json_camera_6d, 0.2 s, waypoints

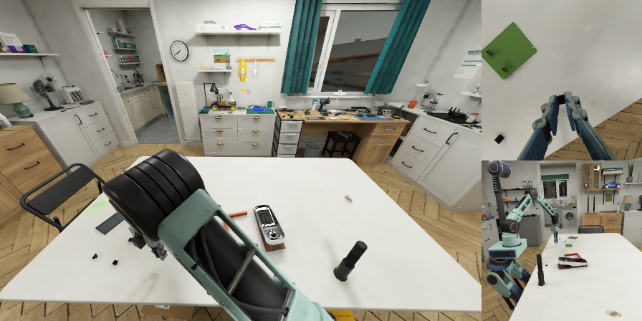R -317 367 633, 0 84 54, 92 21 -32, 15. Base. Head 1 33. Camera 725, 0 -84 -54
{"arm": {"position": [-0.317, 0.367, 0.633], "rotation": [0.381, -0.504, 0.775, 0.925, 0.208, -0.319], "gripper": 0.015}, "base": [0.000, 0.000, 0.000], "head": [0.015, 0.574]}

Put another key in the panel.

{"arm": {"position": [-0.277, 0.340, 0.639], "rotation": [0.469, -0.480, 0.741, 0.883, 0.248, -0.398], "gripper": 0.010}, "base": [0.000, 0.000, 0.000], "head": [0.015, 0.573]}
